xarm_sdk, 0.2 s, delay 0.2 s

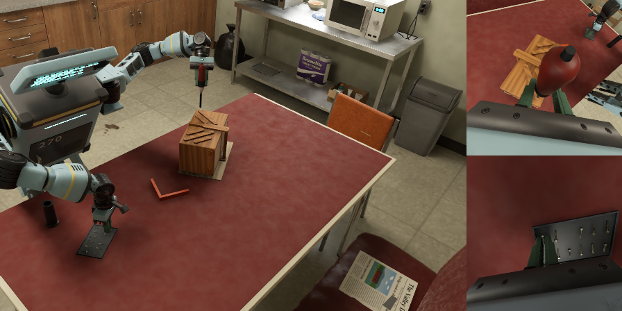R 481 -56 15, 1 -1 -100, 58 -82 1, 5. L 262 624 324, 52 -48 -71, -68 -73 0, 33. Base. Camera 1482 -586 1174, -51 63 -59, 73 68 8
right.set_servo_cartesian([480.9, -56.2, 15.2, 179.6, -0.1, 35.4])
right.set_gripper_position(42)
left.set_servo_cartesian([261.7, 624.1, 323.6, -180.0, -45.1, -43.1])
left.set_gripper_position(252)
base.move(0.0, 0.0, 0.0)

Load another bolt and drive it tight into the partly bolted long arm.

right.set_servo_cartesian([480.3, -55.6, 14.7, 179.7, 0.1, 35.5])
right.set_gripper_position(62)
left.set_servo_cartesian([259.9, 623.0, 327.4, -180.5, -45.1, -42.8])
left.set_gripper_position(175)
